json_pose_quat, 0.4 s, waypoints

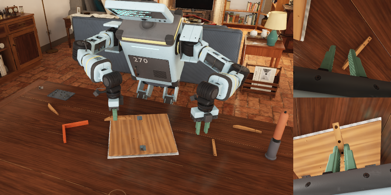R 566 -13 81, 0 1 -100, -91 -42 -1, 10. L 539 414 90, 0 0 -100, -57 82 0, 30. Base. Camera 1484 484 784, -82 -29 -50, -34 94 1
{"right": {"position": [0.566, -0.013, 0.081], "rotation": [0.005, -0.844, 0.536, 0.002], "gripper": 0.010}, "left": {"position": [0.539, 0.414, 0.090], "rotation": [0.001, -0.296, 0.955, 0.000], "gripper": 0.030}, "base": [0.000, 0.000, 0.000]}

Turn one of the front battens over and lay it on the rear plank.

{"right": {"gripper": 0.000}, "left": {"position": [0.503, 0.479, 0.091], "rotation": [0.002, -0.114, 0.993, -0.001]}}
